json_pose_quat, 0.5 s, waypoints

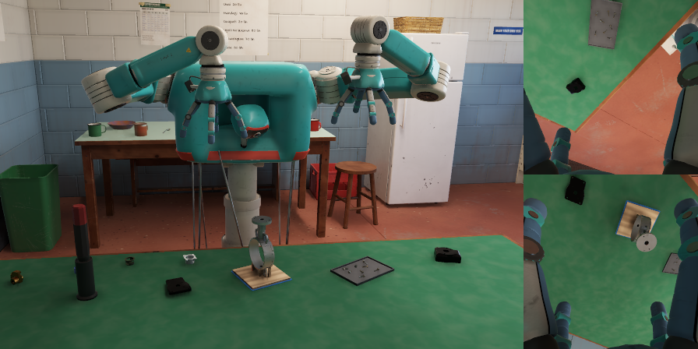R 412 -86 381, 0 0 -100, 5 100 0, 126, tips 0 -73 123, 72 0 123, 0 72 123, -72 0 123. L 390 285 410, 0 0 -100, -7 -100 0, 126, tips 0 73 123, 96 0 109, 0 -73 123, -95 0 109. Base. Camera 1522 -62 587, -96 8 -27, 8 100 1
{"right": {"position": [0.412, -0.086, 0.381], "rotation": [0.001, 0.027, 1.000, -0.001], "gripper": 0.126, "thumb": [0.000, -0.073, 0.123], "index": [0.072, 0.000, 0.123], "middle": [0.000, 0.072, 0.123], "ring": [-0.072, 0.000, 0.123]}, "left": {"position": [0.390, 0.285, 0.410], "rotation": [0.002, -0.999, 0.034, 0.000], "gripper": 0.126, "thumb": [0.000, 0.073, 0.123], "index": [0.096, 0.000, 0.109], "middle": [0.000, -0.073, 0.123], "ring": [-0.095, 0.000, 0.109]}, "base": [0.000, 0.000, 0.000]}

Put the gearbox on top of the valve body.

{"left": {"position": [0.385, 0.311, 0.382], "rotation": [0.002, -0.999, 0.043, 0.001], "gripper": 0.107, "thumb": [0.000, 0.059, 0.123], "index": [0.096, 0.000, 0.108], "middle": [0.000, -0.061, 0.123]}, "base": [0.000, 0.000, 0.001]}
